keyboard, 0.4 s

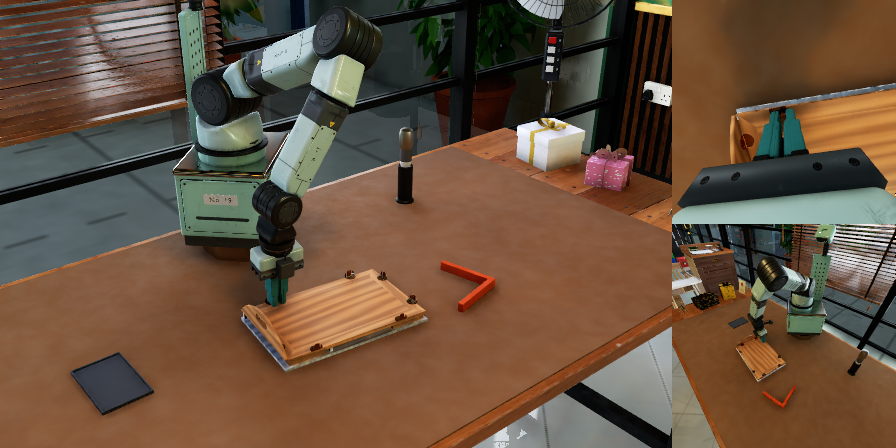R -138 835 1340, -7 99 12, 86 0 51, 8. Camera 875, -1 45 89, 100 2 0

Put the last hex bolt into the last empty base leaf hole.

> r3 k3 l2
